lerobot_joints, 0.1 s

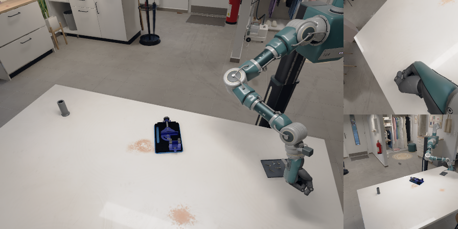R joints 14 59 -26 98 50 -52 129, 567 -320 134, 57 63 -53, 17 -72 -67, 0, tips 35 66 101, 20 39 66, 5 36 69, -9 30 67, -21 28 66. Torso joints 773. Base. Camera 874 -910 886, -73 16 -66, 21 98 0
{"j1.pos": 13.5, "j2.pos": 59.1, "j3.pos": -26.1, "j4.pos": 97.8, "j5.pos": 49.7, "j6.pos": -51.9, "j7.pos": 129.5, "grip.pos": 0, "thumb_x.pos": 34.9, "thumb_y.pos": 65.6, "thumb_z.pos": 101.4, "index_x.pos": 20.3, "index_y.pos": 39.3, "index_z.pos": 66.4, "middle_x.pos": 5.5, "middle_y.pos": 36.3, "middle_z.pos": 69.0, "ring_x.pos": -8.9, "ring_y.pos": 29.8, "ring_z.pos": 66.9, "little_x.pos": -20.6, "little_y.pos": 28.1, "little_z.pos": 66.1, "t1.pos": 773.3, "forward.pos": 0.0, "left.pos": 0.0, "turn_left.pos": 0.0}

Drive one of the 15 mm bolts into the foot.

{"j1.pos": 19.4, "j2.pos": 55.9, "j3.pos": -31.0, "j4.pos": 97.2, "j5.pos": 42.2, "j6.pos": -62.8, "j7.pos": 130.2, "grip.pos": 0, "thumb_x.pos": 33.8, "thumb_y.pos": 66.8, "thumb_z.pos": 101.0, "index_x.pos": 19.3, "index_y.pos": 44.3, "index_z.pos": 56.6, "middle_x.pos": 5.3, "middle_y.pos": 42.3, "middle_z.pos": 54.0, "ring_x.pos": -10.4, "ring_y.pos": 40.6, "ring_z.pos": 51.4, "little_x.pos": -21.6, "little_y.pos": 40.5, "little_z.pos": 46.6, "t1.pos": 773.4, "forward.pos": -0.2, "left.pos": -0.1, "turn_left.pos": 0.0}
